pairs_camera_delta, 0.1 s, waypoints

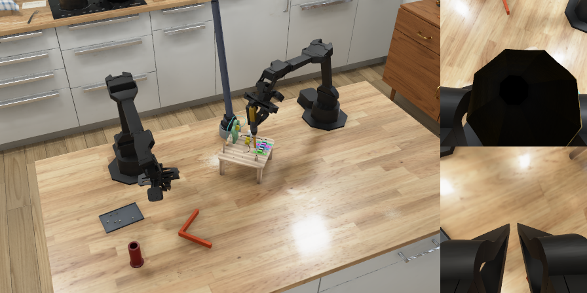R -199 161 1754, 26 56 79, 96 -20 -17, 10. L 128 -89 1814, -30 89 36, -66 -46 60, 28. Camera 1310, -1 -78 -63

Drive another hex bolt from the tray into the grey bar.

R: position x=-72 y=+44 z=-19 rotation rx=-11.3 ry=-9.7 rz=+0.7 | L: position x=+0 y=+0 z=+0 grip=-5
